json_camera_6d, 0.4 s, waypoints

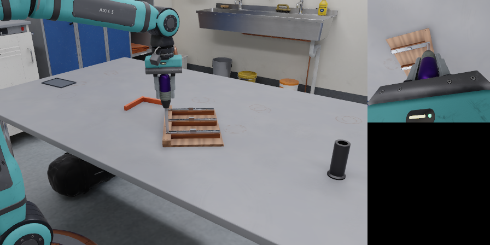R -58 -90 1103, 3 91 41, -100 3 0, 35. Base. Camera 526, -1 -91 -41
{"arm": {"position": [-0.058, -0.090, 1.103], "rotation": [0.015, 0.411, -0.911, -0.999, 0.034, -0.001], "gripper": 0.035}, "base": [0.000, 0.000, 0.000]}

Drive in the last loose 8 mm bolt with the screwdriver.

{"arm": {"position": [-0.086, -0.088, 1.104], "rotation": [0.023, 0.407, -0.913, -0.973, 0.220, 0.074], "gripper": 0.000}, "base": [0.000, 0.000, 0.000]}
